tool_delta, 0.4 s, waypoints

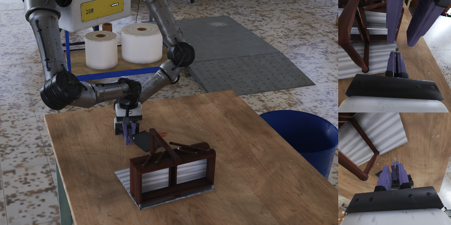R -130 989 1744, 0 100 1, -99 0 -17, 20. L -133 1049 1768, 17 30 -94, -98 0 -18, 2. Base. Camera 1174, 1 46 89, 100 -2 0

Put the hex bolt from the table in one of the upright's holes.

R499499524 L500500500500500500502 B500500500
